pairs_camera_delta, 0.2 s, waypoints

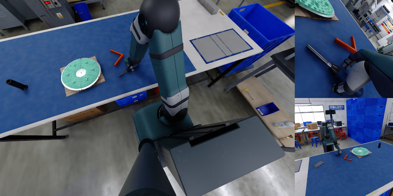R -139 -246 808, 5 33 94, -60 -75 29, 55, tips 15 12 125, 21 82 125, 5 82 125. Base. Camera 686, 0 -36 -93

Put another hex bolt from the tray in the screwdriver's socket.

position x=+0 y=-1 z=-4 rotation rx=+0.0 ry=+0.4 rz=-0.4 grip=+4 thumb thumb_x=+0 thumb_y=-2 thumb_z=+0 index index_x=+0 index_y=+2 index_z=+0 middle middle_x=+0 middle_y=+3 middle_z=+0 | base forward=+0 left=+0 turn_left=+0.0
